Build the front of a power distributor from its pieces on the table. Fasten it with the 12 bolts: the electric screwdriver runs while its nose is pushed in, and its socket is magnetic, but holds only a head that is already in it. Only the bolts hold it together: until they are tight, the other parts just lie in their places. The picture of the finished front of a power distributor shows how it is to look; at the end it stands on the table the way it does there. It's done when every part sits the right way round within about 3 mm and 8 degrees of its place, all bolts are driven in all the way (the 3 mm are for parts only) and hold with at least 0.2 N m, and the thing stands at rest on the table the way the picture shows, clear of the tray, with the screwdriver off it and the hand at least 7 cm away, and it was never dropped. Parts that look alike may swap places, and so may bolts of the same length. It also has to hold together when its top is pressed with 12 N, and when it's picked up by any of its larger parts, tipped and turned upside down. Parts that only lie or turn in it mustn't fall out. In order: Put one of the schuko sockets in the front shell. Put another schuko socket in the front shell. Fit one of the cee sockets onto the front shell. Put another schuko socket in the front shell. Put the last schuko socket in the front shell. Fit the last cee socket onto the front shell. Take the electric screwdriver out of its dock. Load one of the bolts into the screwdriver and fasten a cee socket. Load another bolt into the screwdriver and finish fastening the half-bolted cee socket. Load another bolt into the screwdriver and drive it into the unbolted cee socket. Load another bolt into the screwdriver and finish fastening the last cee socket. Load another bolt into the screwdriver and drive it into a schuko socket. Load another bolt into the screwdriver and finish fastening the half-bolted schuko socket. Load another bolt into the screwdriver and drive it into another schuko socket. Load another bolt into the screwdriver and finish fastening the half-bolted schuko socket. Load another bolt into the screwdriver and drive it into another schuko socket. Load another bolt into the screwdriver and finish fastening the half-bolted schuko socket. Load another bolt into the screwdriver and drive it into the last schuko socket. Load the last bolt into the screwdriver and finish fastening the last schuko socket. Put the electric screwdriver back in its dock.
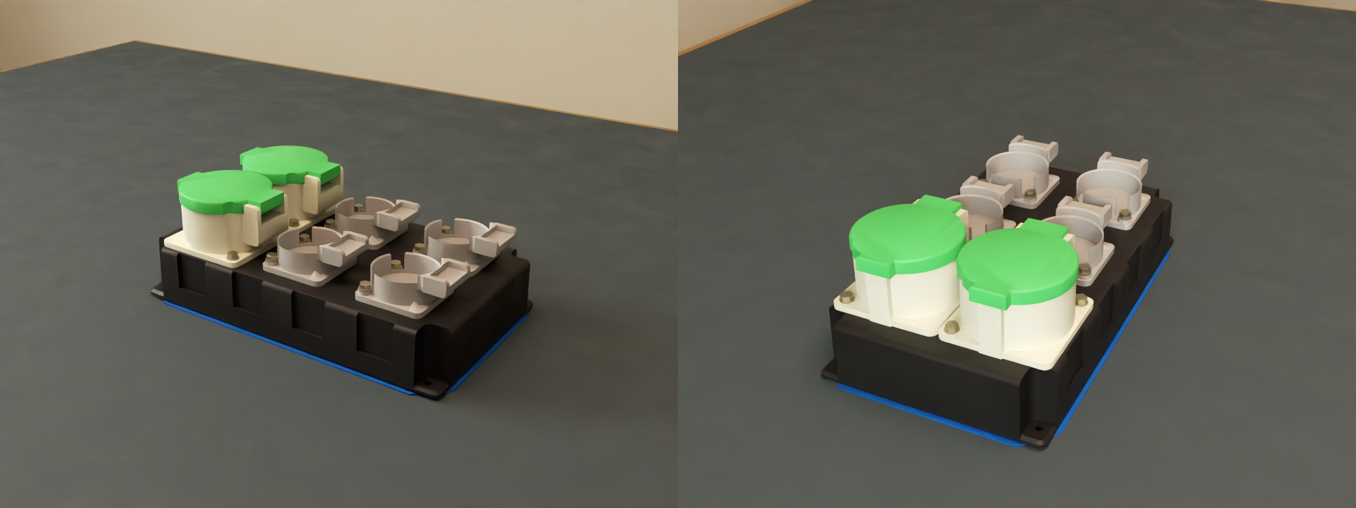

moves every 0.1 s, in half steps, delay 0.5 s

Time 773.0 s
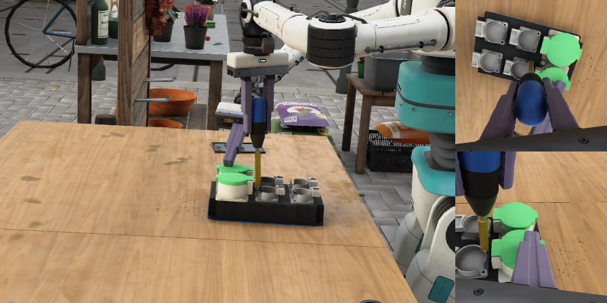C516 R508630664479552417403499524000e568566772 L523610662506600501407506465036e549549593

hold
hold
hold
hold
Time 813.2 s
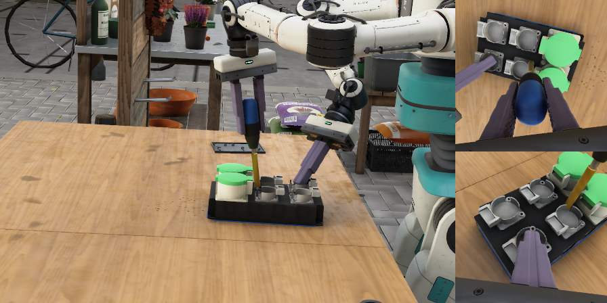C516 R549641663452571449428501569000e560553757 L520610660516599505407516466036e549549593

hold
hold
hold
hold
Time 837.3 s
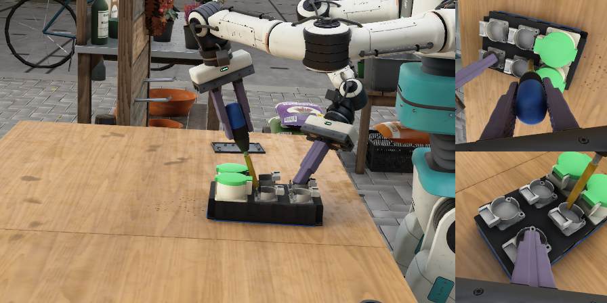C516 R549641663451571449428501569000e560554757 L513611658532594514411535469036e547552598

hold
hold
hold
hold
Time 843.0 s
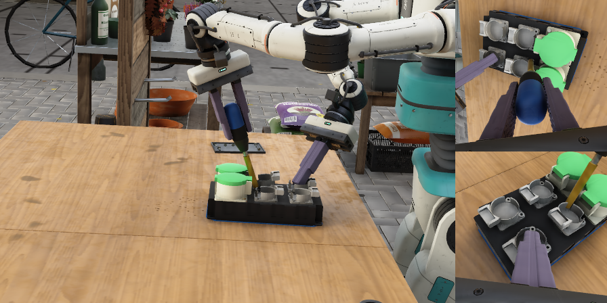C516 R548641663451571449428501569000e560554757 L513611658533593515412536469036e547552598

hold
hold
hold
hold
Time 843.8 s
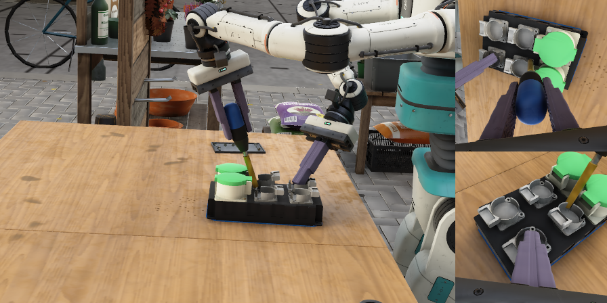C516 R548641663451570449428501569000e560554757 L513611658533593515412536469036e547552598

hold
hold
hold
hold
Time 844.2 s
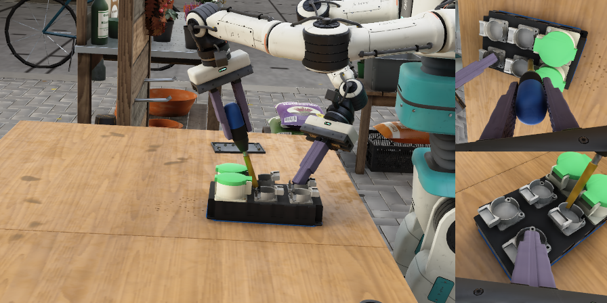C516 R548641663451570449428501569000e560554757 L513611658533593515412536470036e547552598

hold
hold
hold
hold
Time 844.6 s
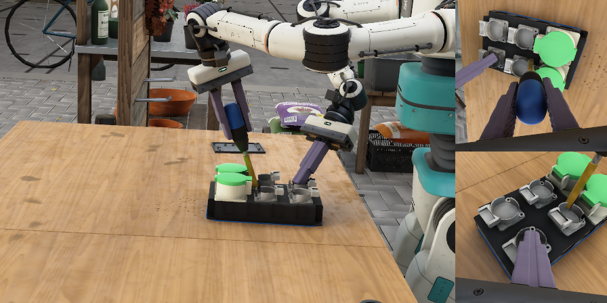C516 R548641663451570449428501569000e560554757 L513611658533593515412536470036e547552598

hold
hold
hold
L484506481503494492500
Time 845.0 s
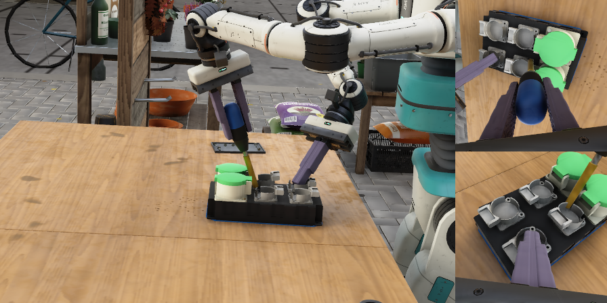C516 R548641663451570449428500569000e560554757 L513611658533593515412536470036e547552598

L487504482502496495500
L488504484502496495500
L489504483500496496500
L490502485500496496500
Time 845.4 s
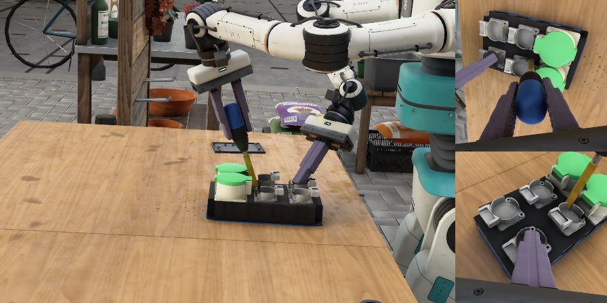C516 R548641663451570449428500569000e560554757 L513611658533593515412536470036e547552598

L491502487498496496500
L492502488499498498500
L495500489497498499500
L496500491497498499500
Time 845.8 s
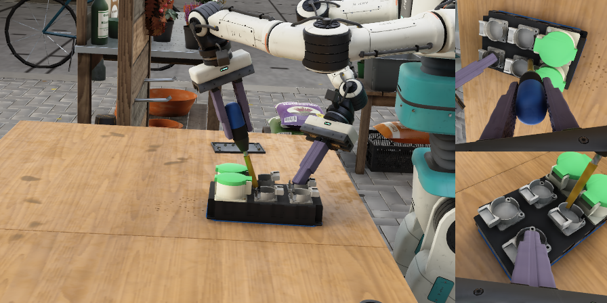C516 R548641663451571449428501569000e560554757 L513611658531594515411534469036e548552598

L496500491497498499500
L496500491496498497500
L495500494496500497500
hold
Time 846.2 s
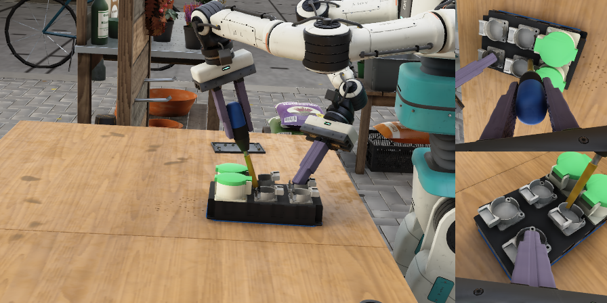C516 R548641663451571449428501569000e560554757 L513611658530594514411533468036e548552597

hold
hold
hold
hold
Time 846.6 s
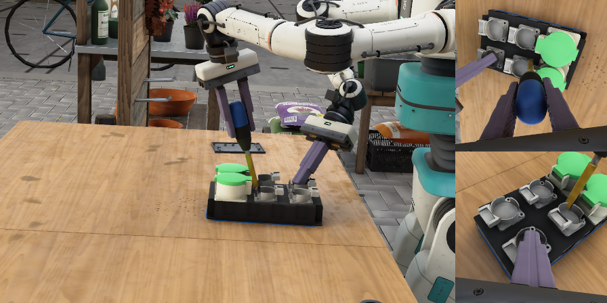C516 R548641663451571449428500569000e560554758 L514611658527595513411530467036e548552595

hold
hold
hold
hold
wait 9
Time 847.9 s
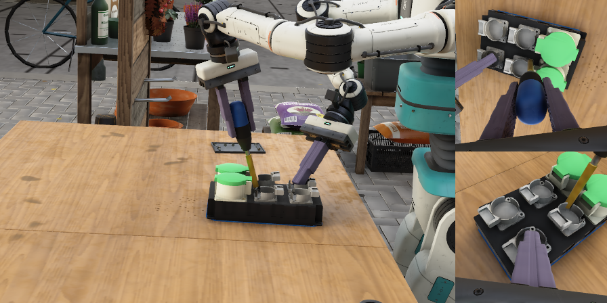C516 R548641663451571449428500569000e560554758 L514611658527595513410530467036e548552595

hold
hold
hold
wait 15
L492502493
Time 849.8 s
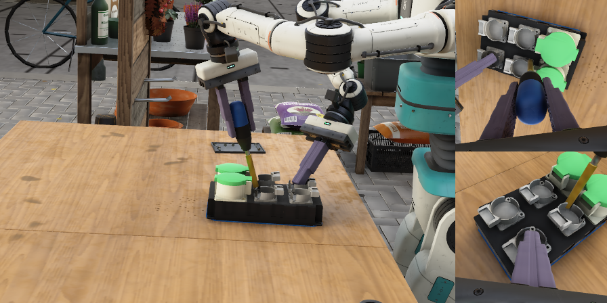C516 R548641663451571449428500569000e560554757 L514611658527595513410530467036e548551595

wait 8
L495502494
L496500496496500497500
L498500496496500500500
L499500498496500500500
L501498497494500501500
L502498499494500501500
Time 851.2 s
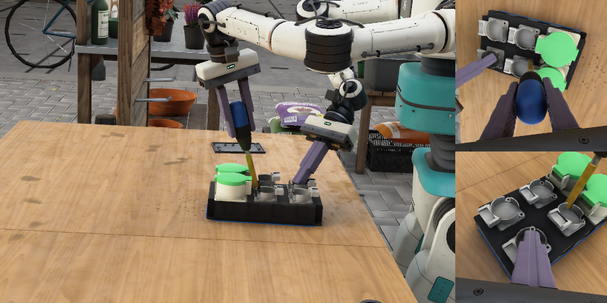C516 R548641663451571449428500569000e560554757 L514611658527595513410530467036e548551595

L502498499494500501500
L502498499496500500500
L502498499496502500500
Le495490507
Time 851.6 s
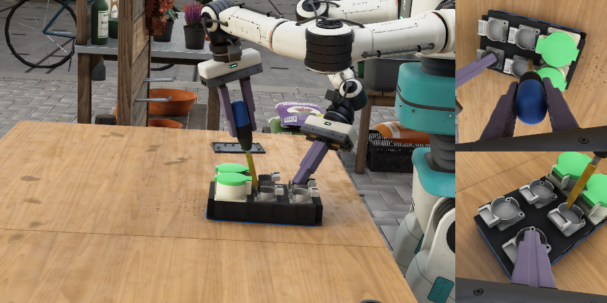C516 R548641663451571449428500569000e560554758 L515610659525596512410527466036e549551595

hold
hold
R506536504 L498500496496500497500
hold
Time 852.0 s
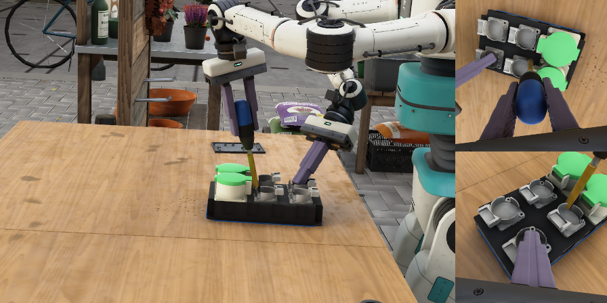C516 R548641663451571449428500569000e560554757 L516610659522597510409524466036e549551594

hold
hold
L497500499
hold
hold
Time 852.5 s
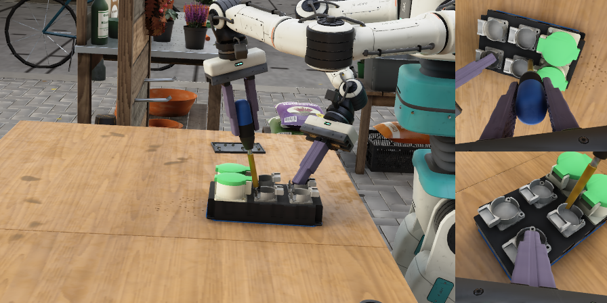C516 R548641663451571449428500569000e560554758 L516610659521597510409524466036e549550593

hold
hold
hold
hold
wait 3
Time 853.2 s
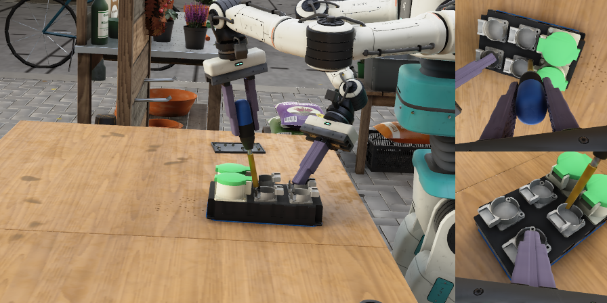C516 R548641663451571449428500569000e560554758 L516610659521597510409524466036e549550594

hold
hold
hold
hold
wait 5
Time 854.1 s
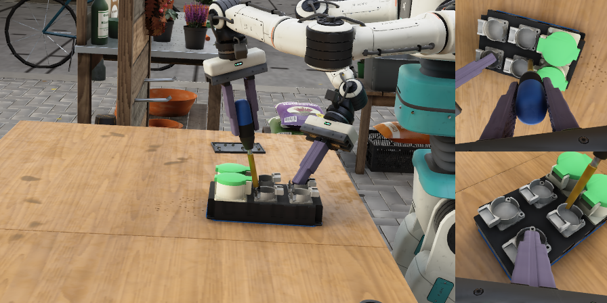C516 R548641663451571449428500569000e560554758 L516610659522597510409524466036e549550594

hold
hold
hold
hold
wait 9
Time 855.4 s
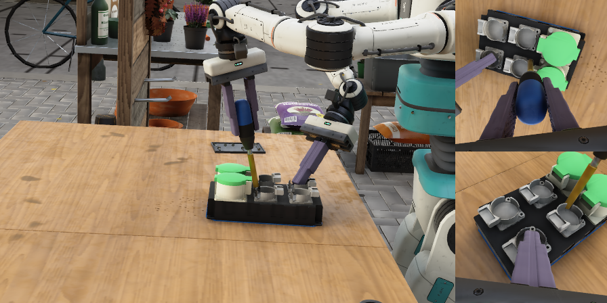C516 R548641663451571449428500569000e560554758 L516610659522597510409524466036e549550594

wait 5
L501498497
L504498498496500500500
L504498500495500503500
L505498502
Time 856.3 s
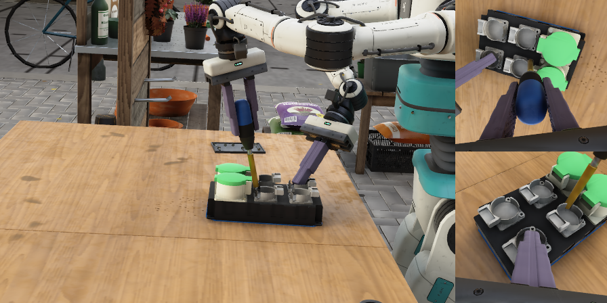C516 R548641663451571449428500569000e560554758 L516610659522597510409524466036e549550594

L505498502495502503500
L507498501
L505498497497500499500
L504498500496500500500
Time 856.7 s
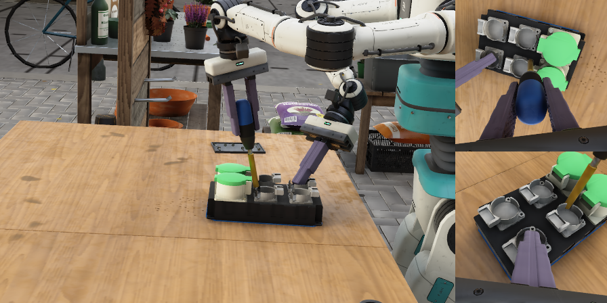C516 R548641663451571449428500569000e560554758 L517610659520597510409522465036e549550593

L504498500
hold
hold
hold
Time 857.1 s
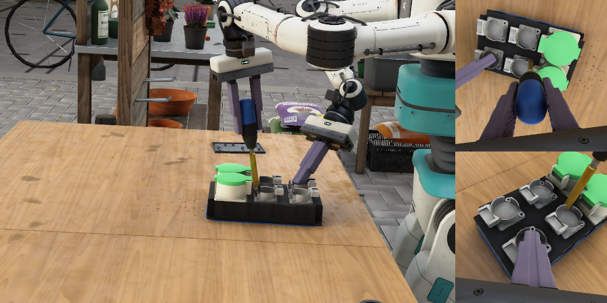C516 R548641663451571449428500569000e560554757 L518610660517598508408518465036e549550593

hold
hold
hold
hold
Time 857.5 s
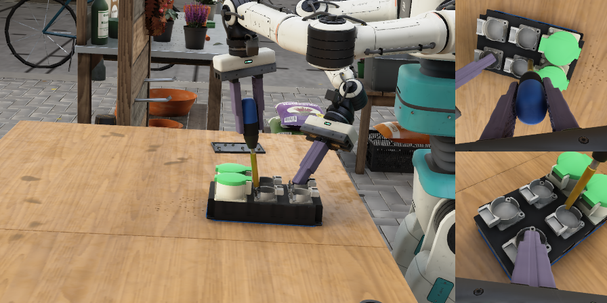C516 R548641663451571449428500569000e560554757 L519609660515599507408516465036e549549592

hold
hold
hold
hold
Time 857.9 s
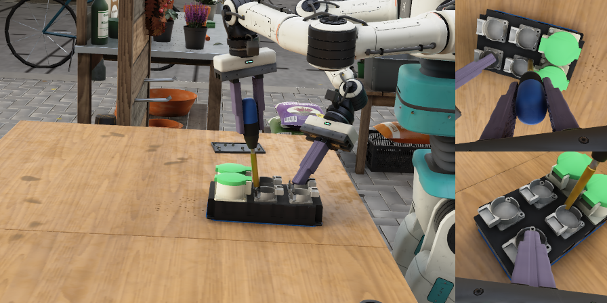C516 R548641663451571449428500569000e560554758 L519609660514599507408516465036e550549592

hold
hold
hold
hold
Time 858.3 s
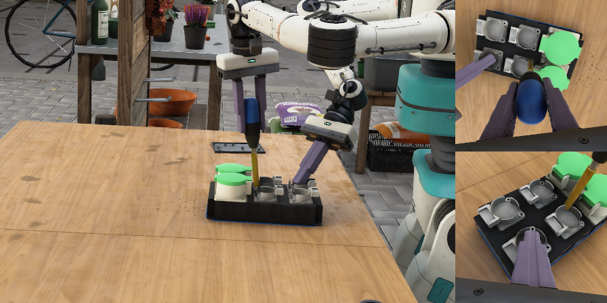C516 R548641663451571449428500569000e560554757 L519609661513599506407514465036e549549592

hold
hold
hold
hold
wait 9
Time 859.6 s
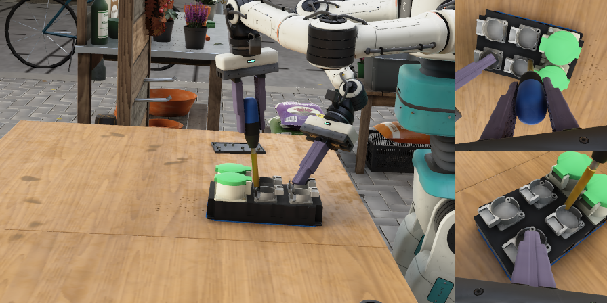C516 R548641663451571449428500569000e560554757 L519609661513599506407514465036e549549592

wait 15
L496500496
L499500498499500494500
L502498499498500496500
L502498499496498497500
L502498499
L504498500496500497500
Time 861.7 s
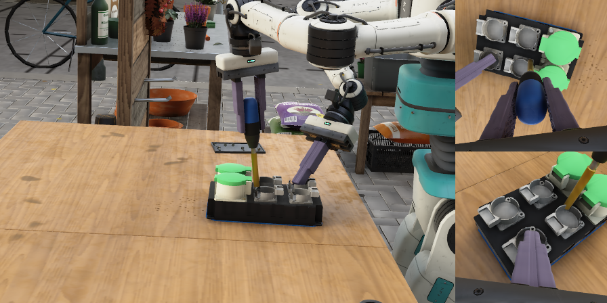C516 R548641663451571449428500569000e560554757 L519609661513599506407514465036e549549592

L506500499
L506500499496500497500
hold
L504500498
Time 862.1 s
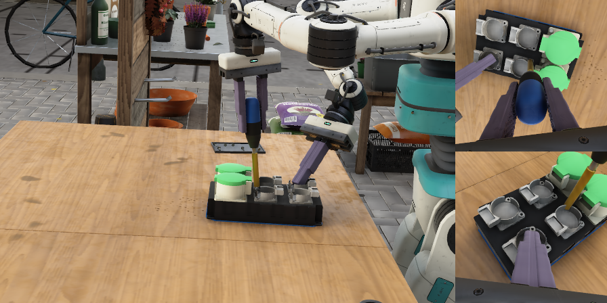C516 R548641663451571449428500569000e560554758 L520609661511599505407512465036e549549592

hold
hold
hold
hold
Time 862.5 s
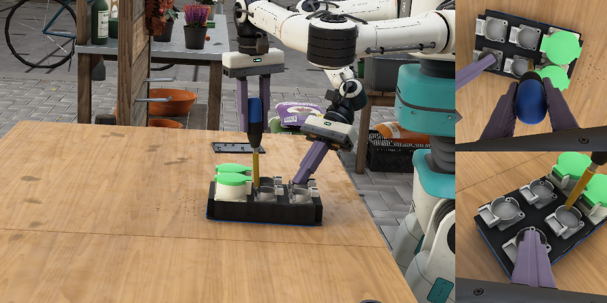C516 R548641663451571449428500569000e560554757 L521609661508600504407509465036e550549591

hold
hold
hold
hold
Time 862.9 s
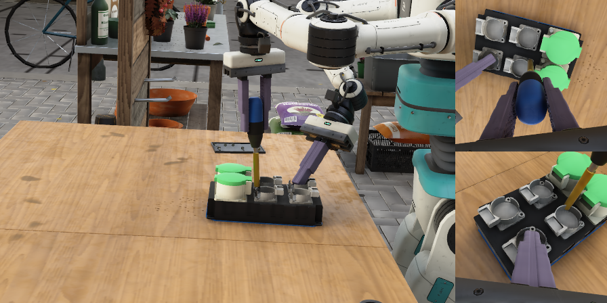C516 R548641663451571449428500569000e560554757 L521609661508600504407508465036e550549591

hold
hold
hold
hold
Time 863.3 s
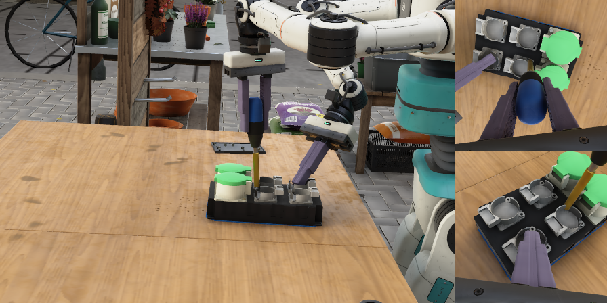C516 R548641663451571449428500569000e560554757 L521609661508600504407508465036e550549591

hold
hold
hold
hold
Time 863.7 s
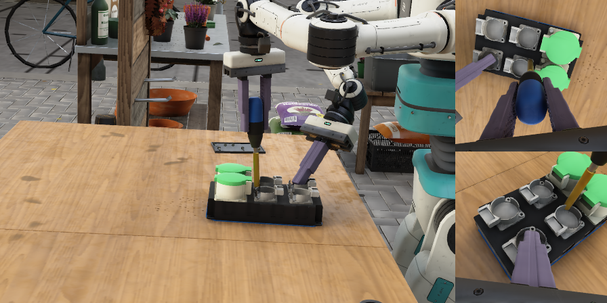C516 R548641663451571449428500569000e560554757 L521609661508600504407508465036e550549591

hold
hold
hold
hold
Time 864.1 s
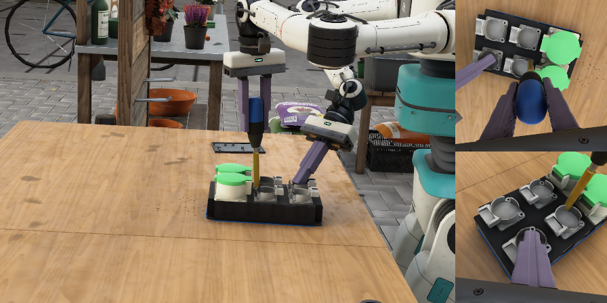C516 R548641663451571449428500569000e560554757 L521609661508600504407508465036e550549591

hold
hold
hold
hold
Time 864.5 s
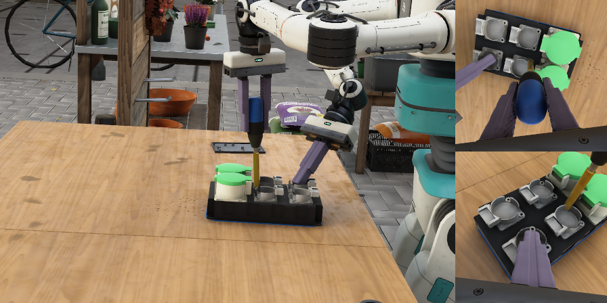C516 R548641663451571449428500569000e560554757 L521609661507600504407508465036e550549591

hold
hold
hold
hold
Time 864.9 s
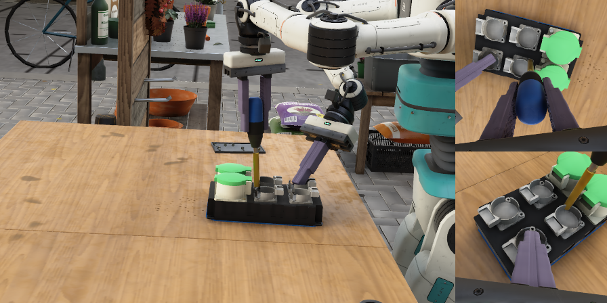C516 R548641663451571449428500569000e560554757 L521609661507600504407508465036e550549591

hold
hold
hold
hold
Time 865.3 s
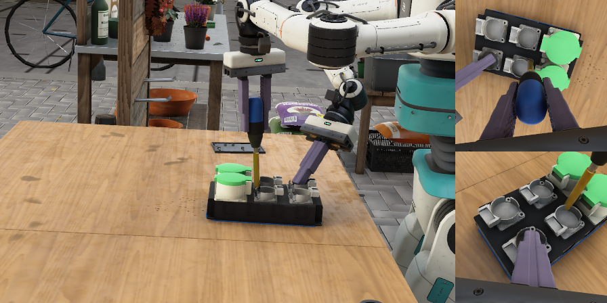C516 R548641663451571449428500569000e560554757 L521609661507600504407508465036e550549591

hold
hold
hold
hold
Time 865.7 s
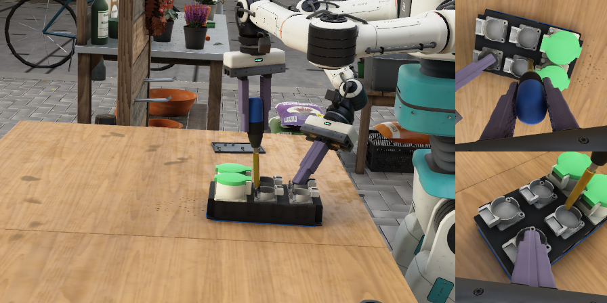C516 R548641663451571449428500569000e560554757 L521609661508600504407508465036e550549591

hold
hold
hold
hold
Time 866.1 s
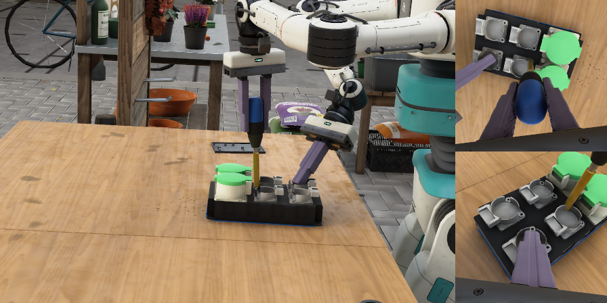C516 R548641663451571449428500569000e560554757 L521609661508600504407508465036e550549591

hold
hold
hold
hold
